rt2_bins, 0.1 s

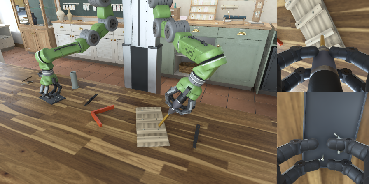R 474 -330 27, 0 -9 -100, -100 7 0, 10, tips 18 -13 131, 18 13 131, -18 13 130, -18 -13 130. L 508 431 160, -3 -47 -88, 8 88 -47, 13, tips 19 15 130, 18 -14 130, -18 -12 130, -18 14 131. Base. Camera 1195 603 589, -80 -39 -46, -43 90 -1

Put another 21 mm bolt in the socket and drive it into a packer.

0 128 128 128 128 128 128 234 128 128 128 128 128 128 128 128 128 128 128 128 128 128 129 128 128 128 255 128 128 128 128 128 128 128 128 128 128 128 128 128 128 128
